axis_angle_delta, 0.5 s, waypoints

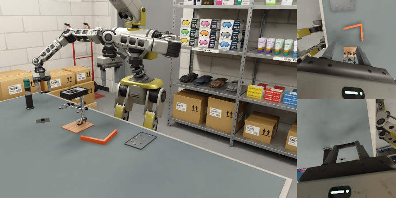R 294 -561 67, 24 47 -85, -90 44 -1, 54. L 480 131 275, 0 0 -100, 95 -30 0, 62. Base. Camera 1419 835 595, -83 -44 -33, -48 88 2

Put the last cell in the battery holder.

right position: 7.2 15.9 8.2; rotation: -0.85 0.15 0.51 12.5; gripper: 4.6
left position: 0.0 0.0 0.0; rotation: 0.06 -0.58 0.81 0.2
